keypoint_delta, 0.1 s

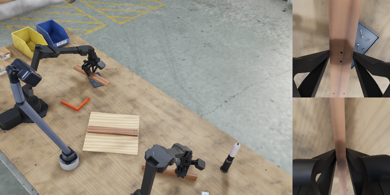R 311 1311 807, 0 100 0, 18 0 98, 15. L -256 1260 1523, 0 100 -1, 54 1 84, 43. Camera 1339, 7 69 72, 99 -10 0

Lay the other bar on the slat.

R500500500502500510498500490 L530501461499499489501499512
